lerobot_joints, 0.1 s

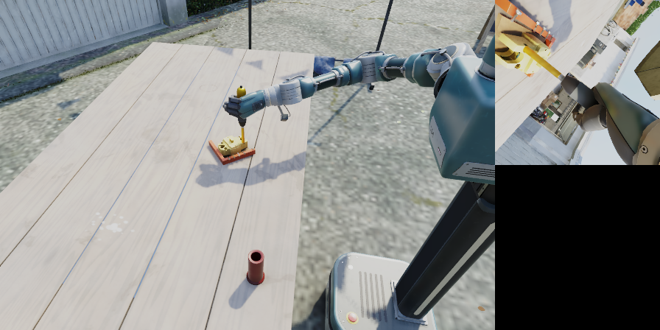R joints 43 56 -57 100 -1 -22 -25, 685 -231 938, 93 -34 -12, 32 93 -17, 0, tips 13 46 122, 17 53 124, 6 41 74, -10 39 71, -23 38 69. Torso joints 661. Base. Camera 422 677 1538, 15 -71 -69, -98 -20 -1
{"j1.pos": 43.3, "j2.pos": 55.9, "j3.pos": -56.6, "j4.pos": 100.0, "j5.pos": -0.6, "j6.pos": -21.6, "j7.pos": -25.5, "grip.pos": 0, "thumb_x.pos": 13.0, "thumb_y.pos": 46.1, "thumb_z.pos": 121.7, "index_x.pos": 16.7, "index_y.pos": 53.3, "index_z.pos": 124.4, "middle_x.pos": 6.5, "middle_y.pos": 41.0, "middle_z.pos": 73.7, "ring_x.pos": -10.1, "ring_y.pos": 39.4, "ring_z.pos": 71.5, "little_x.pos": -22.6, "little_y.pos": 37.5, "little_z.pos": 68.8, "t1.pos": 660.7, "forward.pos": 0.0, "left.pos": 0.0, "turn_left.pos": 0.0}

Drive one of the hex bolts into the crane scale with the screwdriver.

{"j1.pos": 40.4, "j2.pos": 54.8, "j3.pos": -54.8, "j4.pos": 99.4, "j5.pos": -4.3, "j6.pos": -20.9, "j7.pos": -24.7, "grip.pos": 0, "thumb_x.pos": 18.9, "thumb_y.pos": 72.9, "thumb_z.pos": 106.8, "index_x.pos": 22.9, "index_y.pos": 24.9, "index_z.pos": 107.7, "middle_x.pos": 6.9, "middle_y.pos": 41.1, "middle_z.pos": 69.6, "ring_x.pos": -10.4, "ring_y.pos": 40.1, "ring_z.pos": 66.8, "little_x.pos": -20.9, "little_y.pos": 39.2, "little_z.pos": 59.7, "t1.pos": 659.9, "forward.pos": -0.1, "left.pos": -0.1, "turn_left.pos": 0.0}
